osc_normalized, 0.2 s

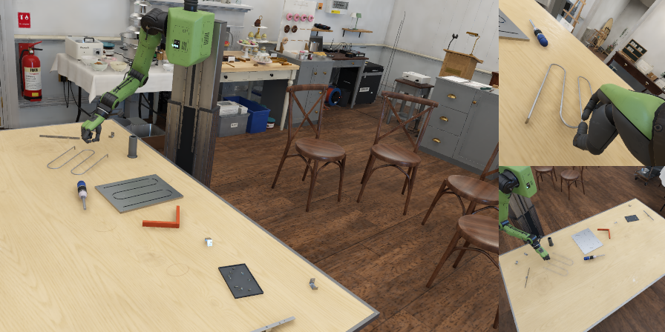R 373 -295 806, 6 -3 -100, 96 -27 6, 0, tips 18 37 102, 19 57 102, 6 44 72, -10 40 63. Base. Camera 2035 877 1657, -89 -22 -40, -30 94 15

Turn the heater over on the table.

[0.009, 0.002, -0.102, 0.010, 0.008, -0.002, 1.00, 0.003, 0.030, -0.008, 0.003, -0.025, 0.002, 0.000, 0.000, -0.018, 0.000, 0.000, -0.017, 0.000, 0.000, 0.000]
